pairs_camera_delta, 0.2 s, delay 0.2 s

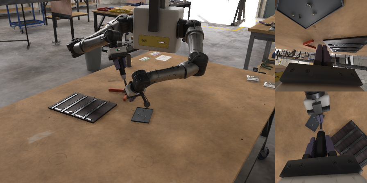R -90 -134 1360, 27 96 -11, -87 19 -45, 27. L -36 33 1329, -30 51 81, -87 20 -45, 2. Base. Camera 705, 2 -90 -43

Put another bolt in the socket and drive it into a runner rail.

R: position x=+0 y=+0 z=+0 rotation rx=+0.0 ry=+0.0 rz=+0.1 grip=-27 | L: position x=+1 y=-3 z=-2 rotation rx=-5.3 ry=+1.2 rz=-2.8 grip=-2 | base forward=+0 left=+0 turn_left=+0.0
